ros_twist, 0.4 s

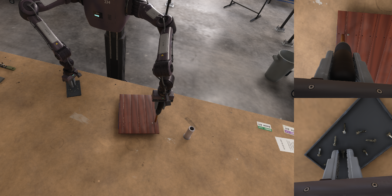R 428 -143 17, 0 0 -100, 98 -18 0, 13. L 585 494 212, 1 1 -100, 26 -96 -1, 33. Base. Camera 1228 452 1038, -64 -4 -77, -21 97 12

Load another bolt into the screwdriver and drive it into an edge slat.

right_twist: {linear: {x: 0.000, y: 0.000, z: 0.000}, angular: {x: 0.00, y: 0.00, z: 0.00}}
right_gripper: {position: 0.013}
left_twist: {linear: {x: 0.001, y: -0.003, z: 0.005}, angular: {x: 0.00, y: 0.00, z: 0.00}}
left_gripper: {position: 0.001}
cmd_vel: {linear: {x: 0.000, y: 0.000}, angular: {z: 0.000}}
